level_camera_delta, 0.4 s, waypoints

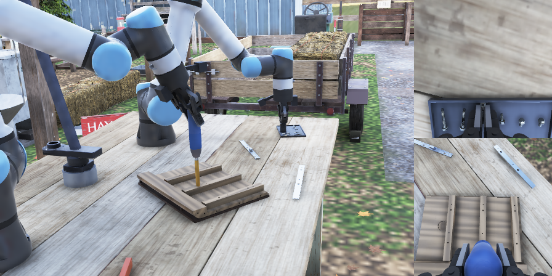R -49 294 1147, 36 90 24, 57 -1 -82, 32. L 272 496 1712, 1 100 0, 4 0 100, 2. Camera 524, -1 30 96, 100 5 0

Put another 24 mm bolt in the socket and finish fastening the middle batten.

R527448543518500495490 L468450456486464521498
